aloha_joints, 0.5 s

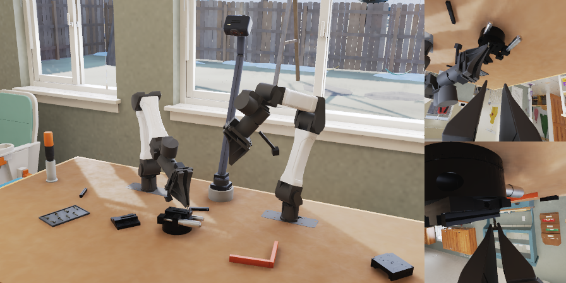R joints 49 -14 151 -22 81 -9, 286 -6 84, 46 79 -41, -88 47 -8, 8. L joints 25 -20 94 73 64 -34, 259 148 257, 25 -60 -76, 92 39 -1, 24. Camera 1555 667 728, -87 -40 -28, -42 91 2
[0.438, -0.354, 1.646, 1.282, 1.114, -0.589, 0.32, 0.860, -0.252, 2.633, -0.381, 1.407, -0.165, 0.11]

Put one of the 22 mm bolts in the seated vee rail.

[0.438, -0.354, 1.646, 1.282, 1.114, -0.589, 0.32, 0.858, -0.238, 2.647, -0.412, 1.405, -0.165, 0.31]
